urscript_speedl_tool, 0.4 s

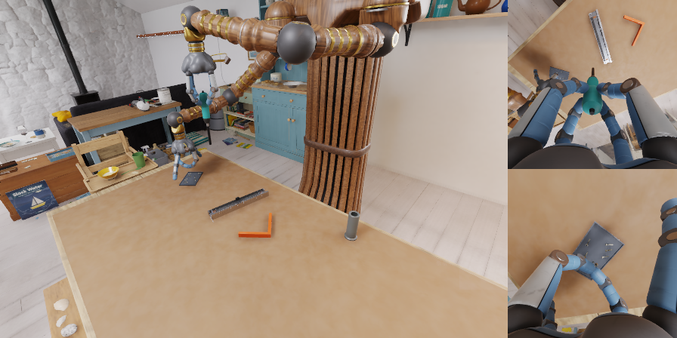R -417 657 1234, 7 100 -5, -96 8 28, 0, tips 0 -7 163, 140 0 162, -1 8 163, -140 0 162. L -219 234 1012, -3 100 -1, 82 2 -57, 29, tips 0 25 178, 25 2 179, 4 -24 178, -24 -2 178. Base. Camera 737, -4 49 87, 100 7 0

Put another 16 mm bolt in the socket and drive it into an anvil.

speedl(in_tool([0.070, -0.104, -0.062, 0.70, 0.61, -0.55]), a=5) # right
rq_move(255) # right
set_thumb([0.000, 0.000, 0.000]) # right
set_index([0.000, 0.000, 0.000]) # right
set_middle([0.000, 0.000, 0.000]) # right
set_ring([0.000, 0.000, 0.000]) # right
speedl(in_tool([0.000, -0.001, 0.000, 0.00, 0.00, 0.00]), a=5) # left
rq_move(238) # left
set_thumb([0.000, 0.000, 0.000]) # left
set_index([-0.003, -0.006, -0.003]) # left
set_middle([-0.005, 0.001, 0.000]) # left
set_ring([0.003, 0.010, -0.001]) # left
set_base([0.000, 0.000, 0.000])
